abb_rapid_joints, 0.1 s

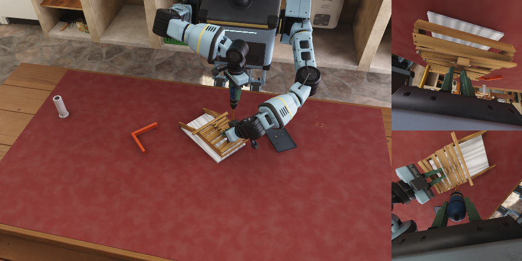R joints 141 6 -103 90 -66 81 -50, 458 37 253, 1 0 -100, -77 -64 -1, 36. L joints 106 16 -92 58 -51 79 -95, 540 19 103, -44 -56 -70, 79 -62 1, 17. Torso joints 398. Base. Camera 1561 153 1241, -65 -17 -74, -22 97 -3
T_ROB_R: MoveAbsJ [141.2,5.9,-102.9,89.6,-66.3,80.6,-50.4], vmax, fine, tool0;
T_ROB_R: g_MoveTo 36.4;
T_ROB_L: MoveAbsJ [106.2,16.2,-92.0,57.6,-50.9,79.5,-94.6], vmax, fine, tool0;
T_ROB_L: g_MoveTo 16.5;
Set_torso [398.2];
Set_base [0.0,0.0,0.0];

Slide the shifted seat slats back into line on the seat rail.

T_ROB_R: MoveAbsJ [140.4,5.9,-103.4,89.4,-66.6,80.2,-50.9], vmax, fine, tool0;
T_ROB_R: g_MoveTo 26.4;
T_ROB_L: MoveAbsJ [106.3,15.9,-92.0,56.7,-51.0,80.1,-95.1], vmax, fine, tool0;
T_ROB_L: g_MoveTo 0.0;
